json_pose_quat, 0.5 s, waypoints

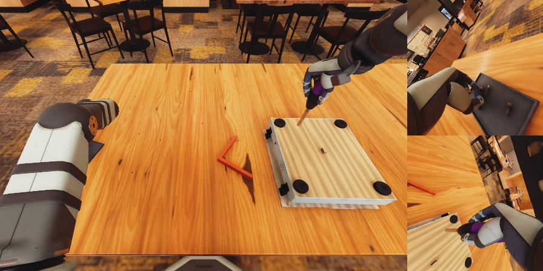R 508 -284 269, -2 -17 -98, 94 34 -8, 25, tips 14 16 105, 18 52 106, 4 54 106, -11 46 102. L 479 446 5, -4 7 -100, 81 -58 -7, 0, tips 15 -33 90, 16 -44 92, 5 -36 58, -8 -35 51. Base. Head 0 50. Camera 132 0 557, 64 0 -77, 0 -100 0
{"right": {"position": [0.508, -0.284, 0.269], "rotation": [0.042, 0.568, 0.818, -0.078], "gripper": 0.025, "thumb": [0.014, 0.016, 0.105], "index": [0.018, 0.052, 0.106], "middle": [0.004, 0.054, 0.106], "ring": [-0.011, 0.046, 0.102]}, "left": {"position": [0.479, 0.446, 0.005], "rotation": [0.041, -0.889, -0.456, 0.003], "gripper": 0.000, "thumb": [0.015, -0.033, 0.090], "index": [0.016, -0.044, 0.092], "middle": [0.005, -0.036, 0.058], "ring": [-0.008, -0.035, 0.051]}, "base": [0.000, 0.000, 0.000], "head": [-0.001, 0.872]}

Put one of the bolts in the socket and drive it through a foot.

{"right": {"position": [0.512, -0.279, 0.274], "rotation": [0.030, 0.576, 0.815, -0.065], "gripper": 0.010, "thumb": [0.014, 0.038, 0.099], "index": [0.017, 0.041, 0.102], "middle": [0.004, 0.044, 0.102]}, "left": {"position": [0.486, 0.402, 0.046], "rotation": [0.059, -0.927, -0.363, -0.067], "thumb": [0.015, -0.035, 0.089], "index": [0.016, -0.042, 0.091]}}
